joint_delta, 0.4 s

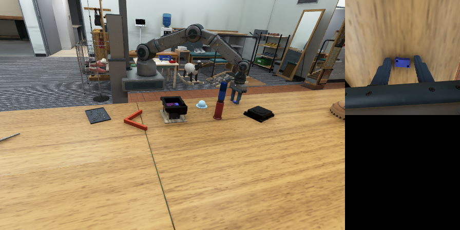R joints 44 61 5 61 -5 58 -43, 559 -441 15, 0 0 -100, -6 100 0, 43. Torso joints 454. Base. Camera -177 -1334 458, 29 83 -47, 95 -30 6

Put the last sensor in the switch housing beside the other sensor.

R500501500499500500500489
